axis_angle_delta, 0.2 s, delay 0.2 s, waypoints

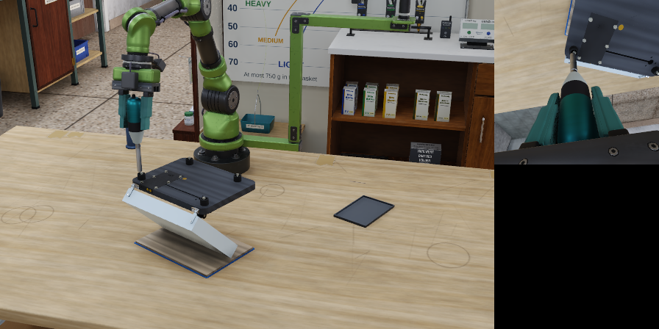R 492 -47 309, 27 0 -96, 1 100 0, 39. Camera 1824 575 840, -88 -24 -40, -26 97 -1

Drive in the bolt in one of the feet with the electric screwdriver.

position: -0.2 -0.9 0.2; rotation: 0.19 -0.50 -0.85 0.5; gripper: 2.9
